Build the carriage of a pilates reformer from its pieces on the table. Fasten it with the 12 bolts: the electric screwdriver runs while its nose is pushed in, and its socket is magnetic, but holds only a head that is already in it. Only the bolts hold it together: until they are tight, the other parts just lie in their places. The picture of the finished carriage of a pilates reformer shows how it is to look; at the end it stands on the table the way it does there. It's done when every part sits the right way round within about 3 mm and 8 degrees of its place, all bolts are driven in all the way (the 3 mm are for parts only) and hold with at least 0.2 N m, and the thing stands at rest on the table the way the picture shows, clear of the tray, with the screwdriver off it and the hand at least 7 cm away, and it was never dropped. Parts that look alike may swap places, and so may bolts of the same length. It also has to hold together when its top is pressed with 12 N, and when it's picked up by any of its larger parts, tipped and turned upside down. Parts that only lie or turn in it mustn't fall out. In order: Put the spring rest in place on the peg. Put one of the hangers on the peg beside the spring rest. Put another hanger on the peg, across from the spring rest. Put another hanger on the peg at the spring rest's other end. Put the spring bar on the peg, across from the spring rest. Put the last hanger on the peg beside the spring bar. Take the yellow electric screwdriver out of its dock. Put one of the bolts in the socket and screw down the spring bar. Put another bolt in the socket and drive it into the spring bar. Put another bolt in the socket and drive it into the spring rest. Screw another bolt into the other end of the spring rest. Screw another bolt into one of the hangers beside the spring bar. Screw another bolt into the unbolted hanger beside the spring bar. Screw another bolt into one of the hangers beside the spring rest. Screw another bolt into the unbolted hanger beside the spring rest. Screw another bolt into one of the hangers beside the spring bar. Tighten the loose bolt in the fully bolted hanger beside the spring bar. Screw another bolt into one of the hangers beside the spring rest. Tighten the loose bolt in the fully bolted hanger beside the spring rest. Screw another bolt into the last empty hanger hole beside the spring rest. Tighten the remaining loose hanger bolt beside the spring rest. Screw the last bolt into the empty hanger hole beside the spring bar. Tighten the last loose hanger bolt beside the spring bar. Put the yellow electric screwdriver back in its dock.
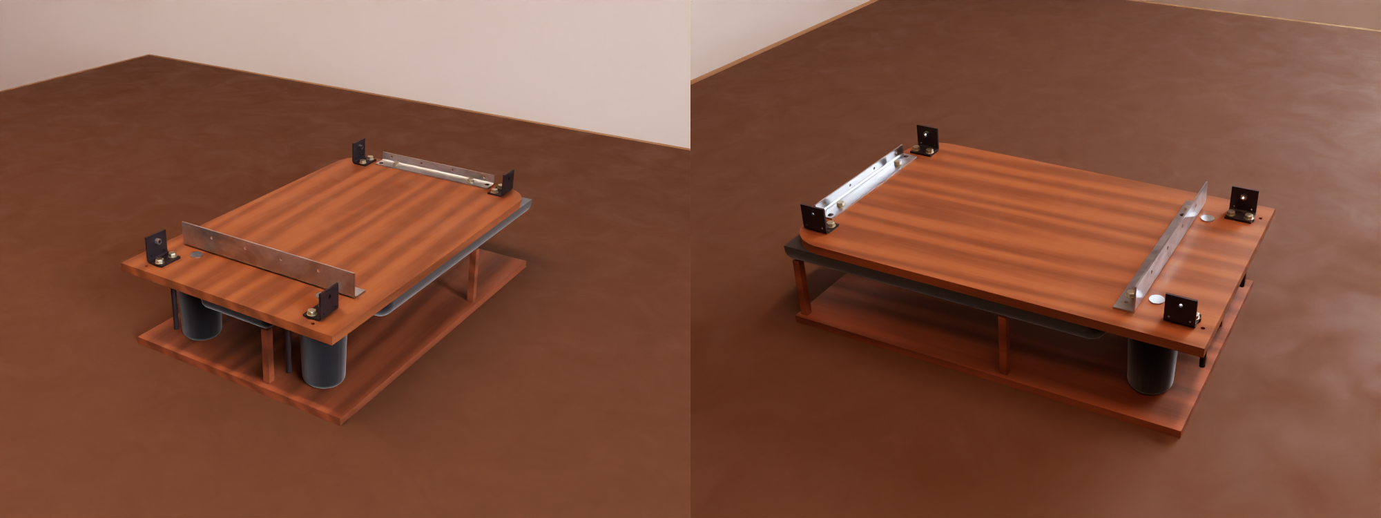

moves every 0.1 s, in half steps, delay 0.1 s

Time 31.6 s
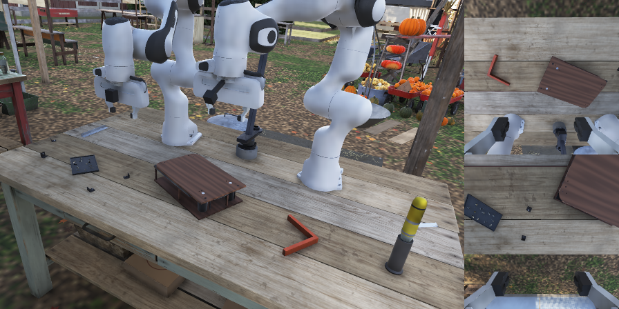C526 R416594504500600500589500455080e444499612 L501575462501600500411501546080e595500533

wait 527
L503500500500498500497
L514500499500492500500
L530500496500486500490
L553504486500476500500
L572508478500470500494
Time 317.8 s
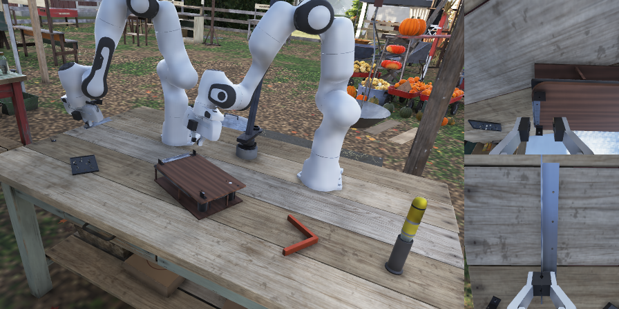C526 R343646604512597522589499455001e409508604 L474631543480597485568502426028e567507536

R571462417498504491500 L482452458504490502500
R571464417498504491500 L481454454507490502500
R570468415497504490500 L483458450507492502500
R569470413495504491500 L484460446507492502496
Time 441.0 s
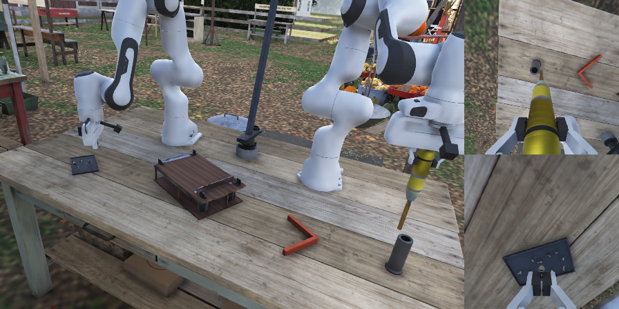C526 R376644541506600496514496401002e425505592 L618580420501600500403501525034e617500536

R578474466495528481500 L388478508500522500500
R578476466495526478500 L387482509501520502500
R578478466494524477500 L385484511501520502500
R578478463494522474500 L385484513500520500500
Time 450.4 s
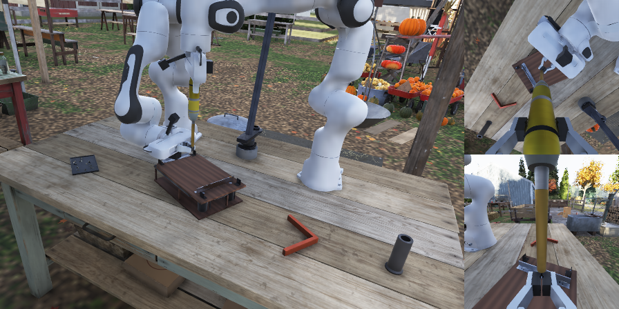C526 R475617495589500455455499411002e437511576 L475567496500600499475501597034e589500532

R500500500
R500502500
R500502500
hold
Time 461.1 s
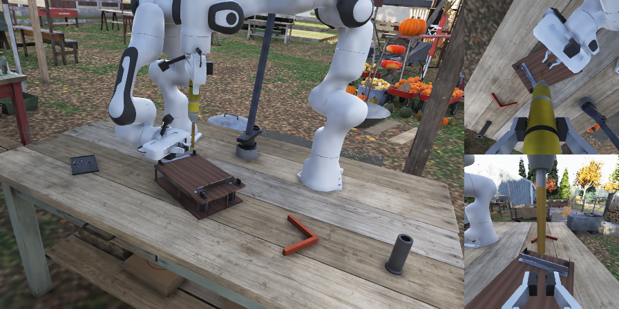C526 R470619498589500455455500411009e434512575 L475568496501600499476501597034e589500532

R470502514506500511500
R454504519514500527500
R438508525523500541500
R428508525526500548500 L502502496
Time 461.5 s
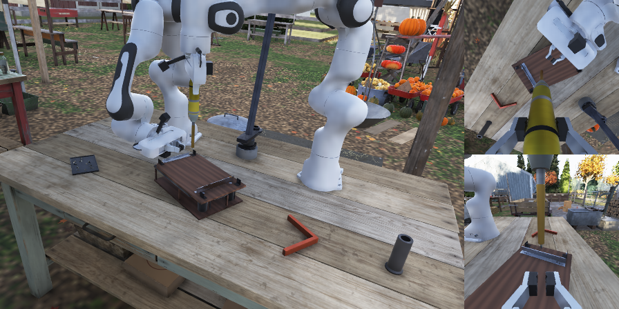C526 R464620501589510455455500411009e434509580 L475568496501600500476501597034e589500532

R419514527530502550500 L504508489
R415514528532502552500 L506514482
R412516528533504550503 L510518477
R410520529532504549503 L512522470
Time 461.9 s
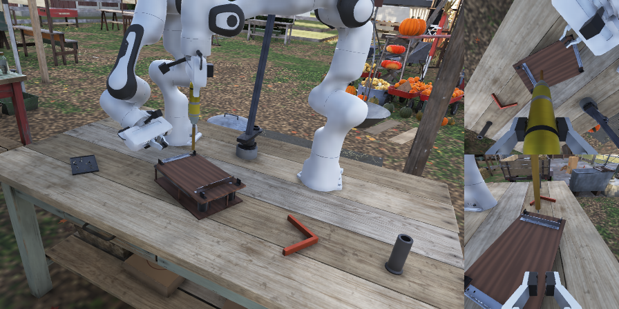C526 R447622507578548460453502412009e436503594 L476569494501600500476501597034e589500532

R410524532532506546503 L514526463
R406524530530508543496 L517532458
R405522528528510541500 L519534456
R402522528529512539500 L520536458
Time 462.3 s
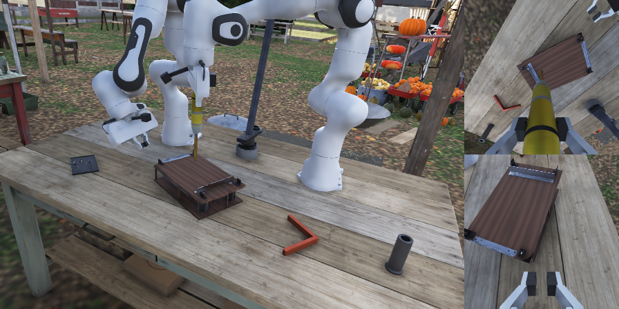C526 R428627513556578471448506415012e436502600 L479575487501600500476501597034e588501531

R402524528527516537500 L519536459
R399526528526518535500 L517538463
R401528526525520531500 L511538473499498498500
R402530528523524528500 L506536482
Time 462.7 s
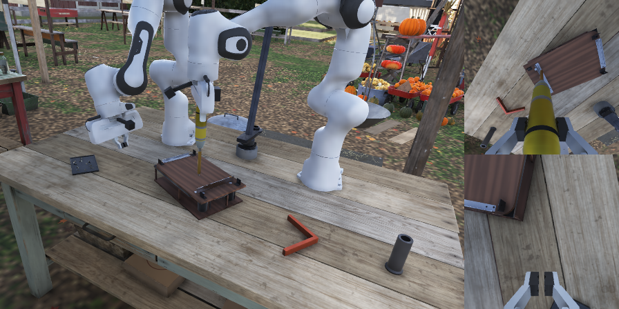C526 R407631519531594484438507422006e434502598 L483584478501600500476500597034e587501529

R403536530520526528500 L502530490
R403538530517528525500 L502520496
R403540530514532520500 L500514500
R405544528511536517500 L500508500
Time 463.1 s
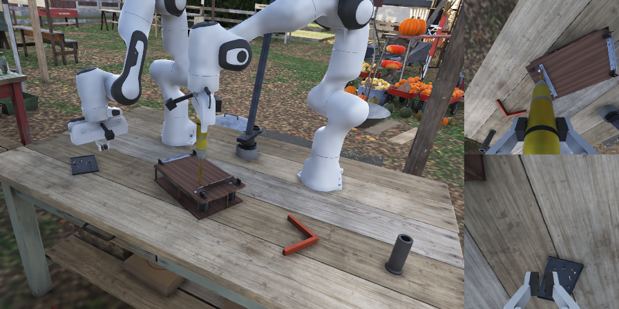C526 R387638524511599494423505436006e429505592 L484590475501600499475501597034e585502527

R413552526509538514500
R432562521506538511500
R454566516504534505500
R478558508501520502500
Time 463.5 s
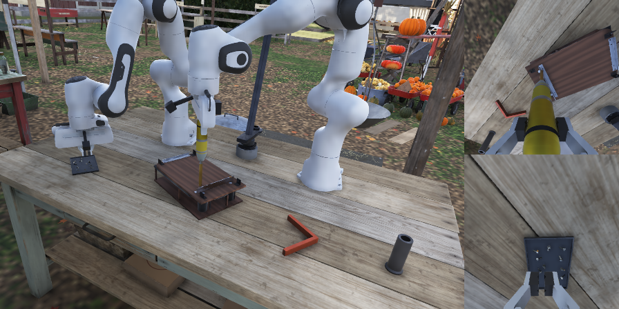C526 R369648529501600499409501459006e423511581 L484592475501600499475501597034e585502527

R493544501
R500524500
hold
hold
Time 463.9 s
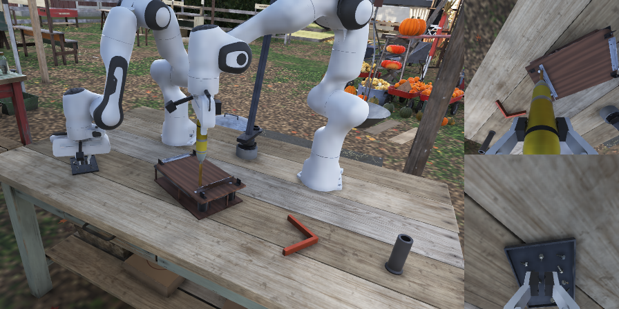C526 R366658530501600500405500467006e419517573 L484592475501600499475501597034e585502527

hold
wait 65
R500502500 L498498501
R501512502 L497504503
R500522503 L497508505
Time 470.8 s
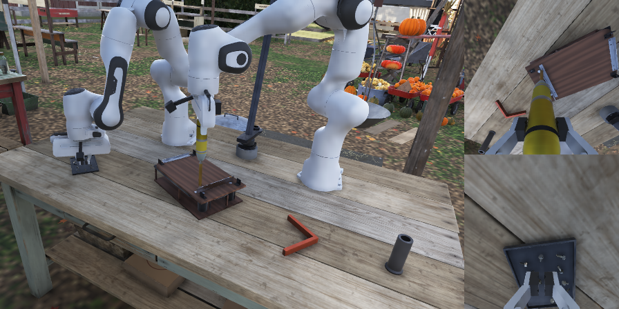C526 R366658530500600500405500467006e419517573 L484592476501600499475501597034e585502527

R501524502 L497510505
R500518500 L497508503
R500512500 L500506500
R498506501 L502504499
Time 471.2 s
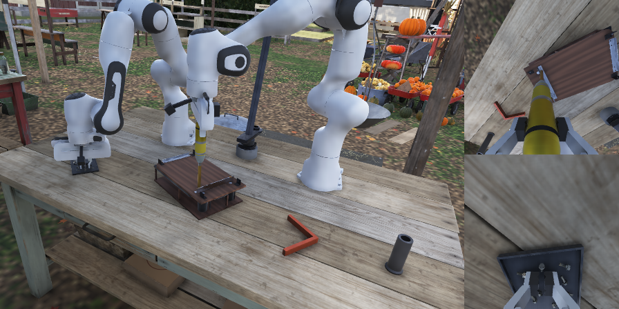C526 R366663530500600500406500467006e417519571 L483594476501600499475501597034e584502527

hold
R500500500
R500500500500500500494
L500500500
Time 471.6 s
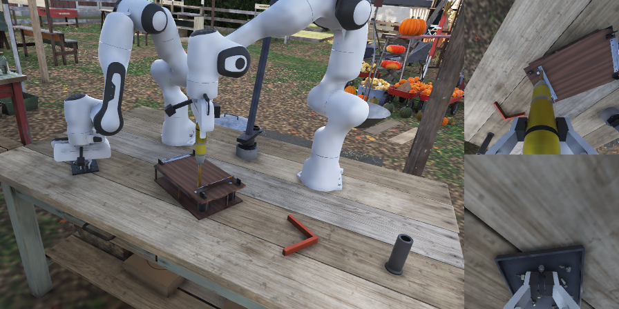C526 R366663531500600500405500467004e417520570 L483595476501600499475501597034e584502526

hold
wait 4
L500500500
hold
hold
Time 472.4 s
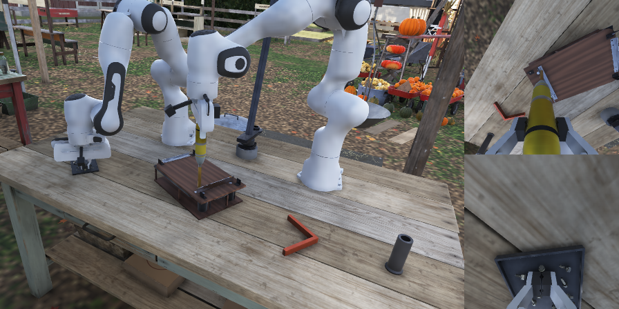C526 R366663531500600500405500467002e417520570 L483595476501600499475501597034e583502526

L500500500
L500502500
hold
hold
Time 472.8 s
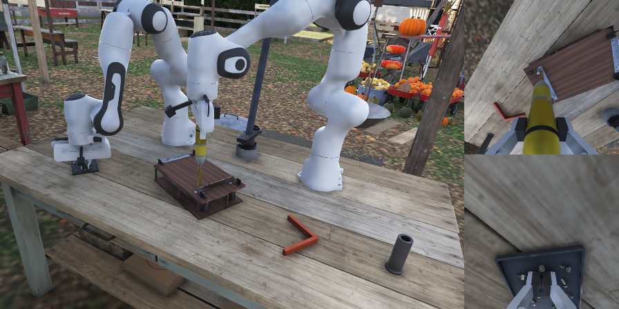C526 R366663531500600500405500467002e417520570 L483596476501600499475501597034e583502526

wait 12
R502490499 L500502500
R502478499 L500508500
R502464499500496500500 L500510500
R503458500500492500500 L500508500
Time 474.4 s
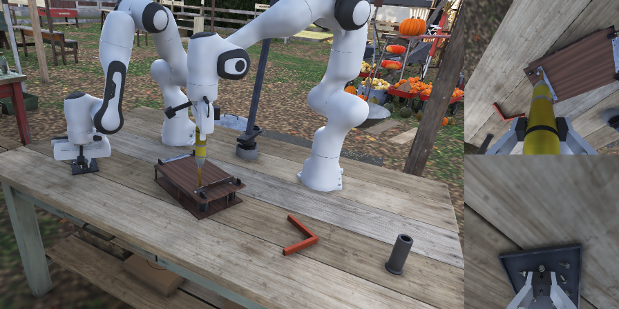C526 R366661530500600499405500467002e418518572 L483597476501600499475501597034e583502526

R513448500499480498500 L500510500
R524446498499468496500 L500510500
R534446498495462491500
R543450499491462486500 L501510502
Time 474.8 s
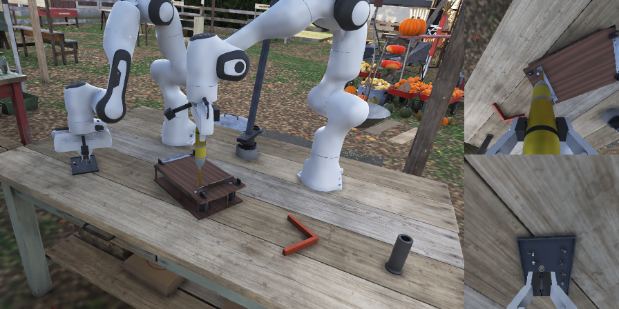C526 R369651530501600499411501454002e422512580 L483597476502600500475501597034e582502526

R547454498488466482500
R553458496485468479500 L501510502
R555462494481470474500 L500510500
R555466494479474471500
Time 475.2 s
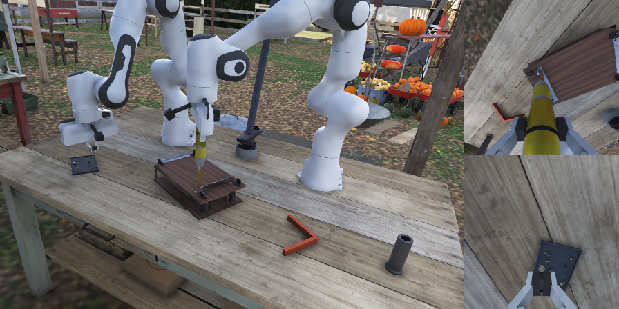C526 R379641530514599492427505432002e426506591 L483598476502600499475501597034e582502526

R556470496476478468500 L500510500
R557472495474480465500
R556474493471484461500
R555474492470486460500
